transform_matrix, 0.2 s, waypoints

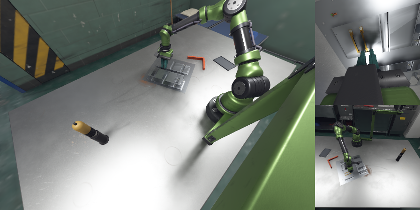R 488 -15 24, -1 -1 -100, -92 -38 1, 13. Camera 31 455 531, 39 -35 -85, -66 -75 0
matrix: 0.384 -0.923 -0.006 0.488 -0.923 -0.384 -0.005 -0.015 0.002 0.008 -1.000 0.024; gripper: 0.013

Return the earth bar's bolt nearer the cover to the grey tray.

gripper: 0.009
